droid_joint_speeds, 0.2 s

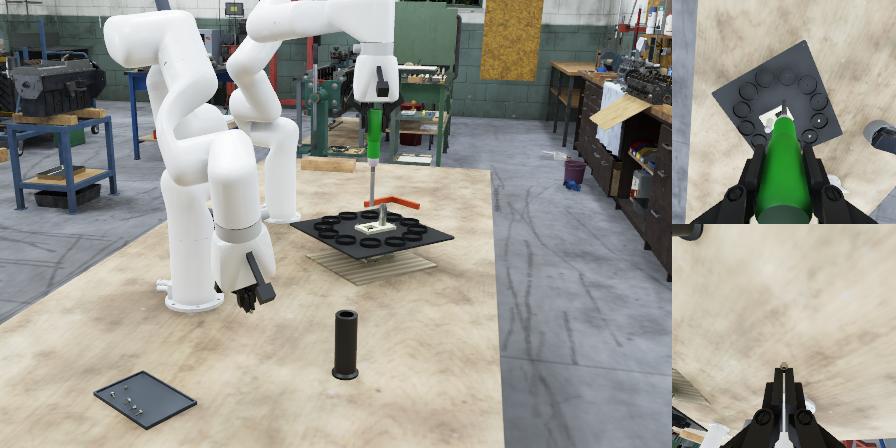R joints -17 -12 -37 144 2 63 -5, 260 -554 126, -6 34 -94, -75 -63 -18, 2. L joints 112 37 -95 83 38 98 -49, 402 -51 371, 1 -1 -100, -95 -31 0, 34. Camera 630 -1581 596, -19 94 -29, 98 21 2

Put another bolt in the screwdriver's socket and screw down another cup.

[0.31, -0.02, 0.03, -0.03, 0.35, 0.37, -0.98, 1.00, -0.45, 0.04, 0.30, -0.38, 0.03, 0.10, 0.04, 1.00]
